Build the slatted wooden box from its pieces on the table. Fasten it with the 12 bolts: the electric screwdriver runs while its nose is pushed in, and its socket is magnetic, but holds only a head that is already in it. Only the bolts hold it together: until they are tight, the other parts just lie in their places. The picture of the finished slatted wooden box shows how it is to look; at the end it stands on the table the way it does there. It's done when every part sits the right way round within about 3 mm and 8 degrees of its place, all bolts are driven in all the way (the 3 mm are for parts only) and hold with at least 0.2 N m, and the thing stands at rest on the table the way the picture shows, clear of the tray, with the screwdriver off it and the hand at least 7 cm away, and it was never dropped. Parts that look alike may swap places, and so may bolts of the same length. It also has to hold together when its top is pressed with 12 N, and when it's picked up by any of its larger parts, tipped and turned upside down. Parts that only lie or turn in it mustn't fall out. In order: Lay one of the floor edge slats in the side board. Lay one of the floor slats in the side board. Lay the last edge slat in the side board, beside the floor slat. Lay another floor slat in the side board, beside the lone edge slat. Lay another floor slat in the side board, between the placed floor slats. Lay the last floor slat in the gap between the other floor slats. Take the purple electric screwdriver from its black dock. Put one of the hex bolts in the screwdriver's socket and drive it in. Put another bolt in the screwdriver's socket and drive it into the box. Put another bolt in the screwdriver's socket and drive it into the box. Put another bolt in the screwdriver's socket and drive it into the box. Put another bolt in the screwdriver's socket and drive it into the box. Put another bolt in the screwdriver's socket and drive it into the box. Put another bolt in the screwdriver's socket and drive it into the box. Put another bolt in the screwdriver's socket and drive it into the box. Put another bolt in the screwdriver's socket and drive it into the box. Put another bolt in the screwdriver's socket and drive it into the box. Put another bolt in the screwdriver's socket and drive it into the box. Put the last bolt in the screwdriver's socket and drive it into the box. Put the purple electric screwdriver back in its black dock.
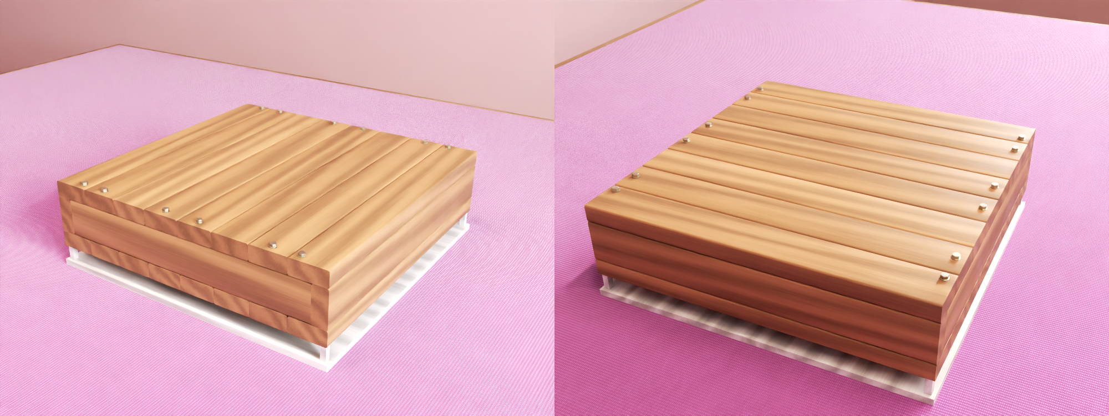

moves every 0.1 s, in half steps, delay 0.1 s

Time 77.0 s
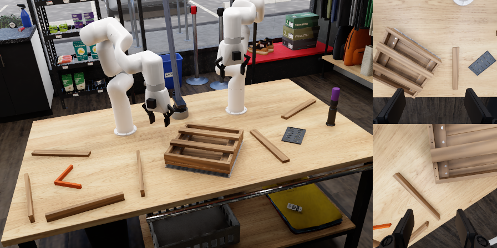C529 R461675574500600499585500448067e397593658 L546648630500600500597500525089e575598732

R482526473500552500500
R482526473498554500496
R483528475498556500500
R485528478498554500496
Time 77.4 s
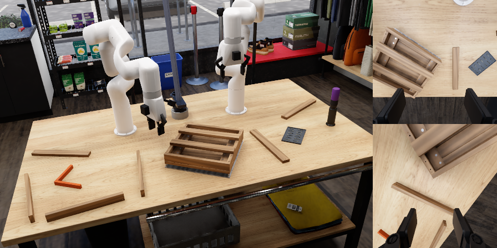C529 R457680569500600500559500419059e401593657 L546648630500600500597500525089e575598732

R481528479500554500500
R481524477500554498497
R481524477500554498500
R483526477500554500496
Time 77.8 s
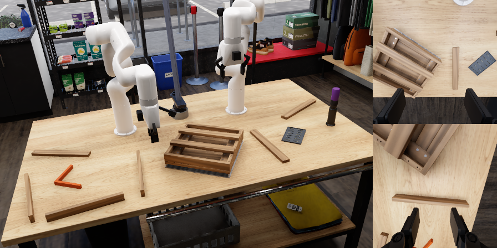C529 R453686564501600500523500403051e405593655 L546648630500600500597500525089e575598732

R481526475498554500500
R484524471498552500496
R482526471500554500500
R484528473500554500497
